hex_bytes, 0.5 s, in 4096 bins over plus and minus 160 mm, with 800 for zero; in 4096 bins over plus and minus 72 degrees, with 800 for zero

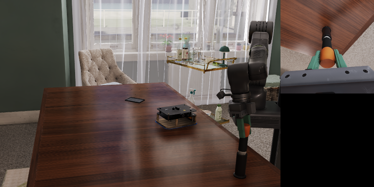R 395 462 1104, 17 97 -15, 69 0 72, 37. Base. Camera 1403, 0 27 96, 100 -1 0

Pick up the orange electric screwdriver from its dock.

7A580B633800800800BFF800800800
